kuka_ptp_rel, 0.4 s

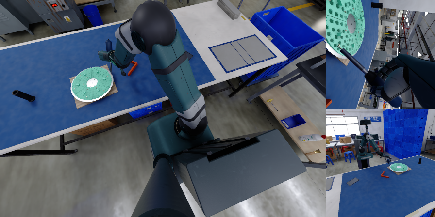R joints -28 29 113 -32 -59, 649 292 188, 81 -15 -57, 30 94 18, 24, tips 17 29 123, 21 68 125, 4 68 125. Torso joints 550. Base. Camera -7 155 715, 34 -12 -93, -33 -95 0

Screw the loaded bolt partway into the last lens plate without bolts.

PTP_REL {A1 -4.85, A2 5.28, A3 -5.36, A4 -7.61, A5 -13.22}
GRIP(9.5)
